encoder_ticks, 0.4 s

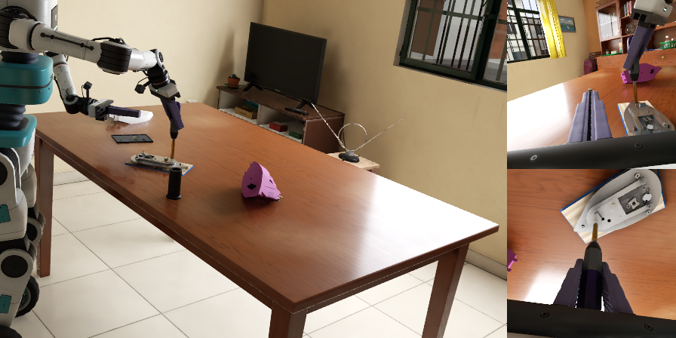R joints 83 24 -96 93 -118 63 -129, 566 -25 163, 41 21 -89, -44 90 1, 29. L joints 16 59 -81 115 -85 -56 -54, 432 163 141, 93 -36 0, -36 -93 0, 2. Torso joints 407. Base. Camera 335 -2084 726, 24 92 -32, 97 -21 12
2994,2326,961,3112,708,2767,575,29,2225,2714,1127,3359,1076,1413,1430,2,407,0,0,2048

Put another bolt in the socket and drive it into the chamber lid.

2996,2325,961,3113,706,2769,577,19,2225,2714,1127,3359,1076,1413,1430,0,408,0,0,2048
